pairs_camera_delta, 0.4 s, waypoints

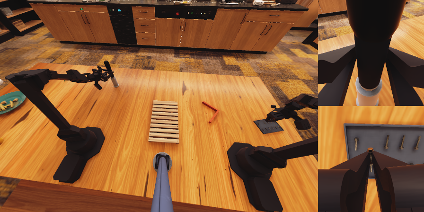R 698 95 679, 0 59 81, 97 -20 14, 2. L -378 -267 834, 57 -43 70, 80 49 -35, 29. Camera 659, 0 -59 -81

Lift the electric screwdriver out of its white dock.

R: position x=-1 y=-1 z=-2 rotation rx=-0.1 ry=-0.2 rz=+0.1 grip=-2 | L: position x=+1 y=-23 z=-29 rotation rx=-0.5 ry=+0.9 rz=-0.4 grip=-5
